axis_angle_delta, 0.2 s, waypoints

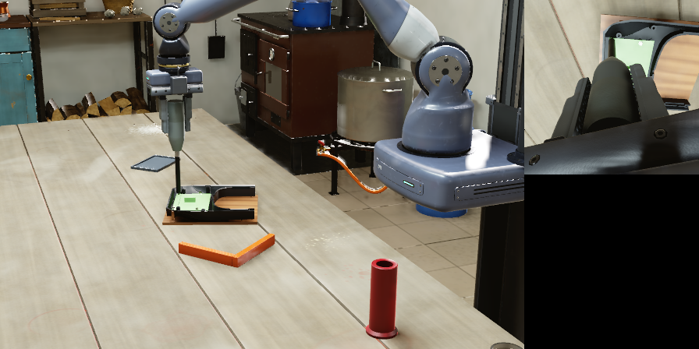R 562 -230 174, 0 1 -100, -100 0 0, 37. Base. Camera 999 1424 604, -34 -89 -30, -93 36 -1

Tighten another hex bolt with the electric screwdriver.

position: 0.0 -0.1 -0.3; rotation: -0.99 -0.15 0.01 0.5; gripper: 2.7
base: 0.0 0.0 0.0
